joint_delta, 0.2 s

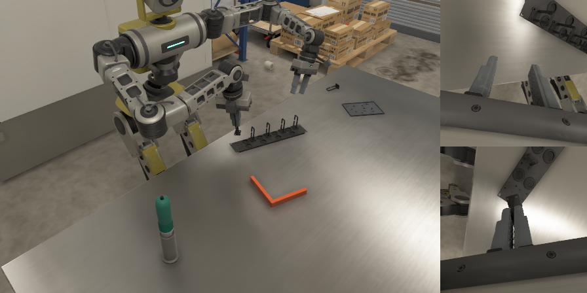R joints 74 13 -77 105 -102 93 -30, 360 50 881, -1 18 -98, 87 48 8, 4. L joints 77 88 -82 104 -73 77 6, 373 387 877, 5 -34 -94, -13 -93 33, 44. Torso joints 349. Base. Camera 1066 -709 1590, -56 54 -62, 69 72 0

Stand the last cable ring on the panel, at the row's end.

R523451456461503512320496 L485515502452457512574497
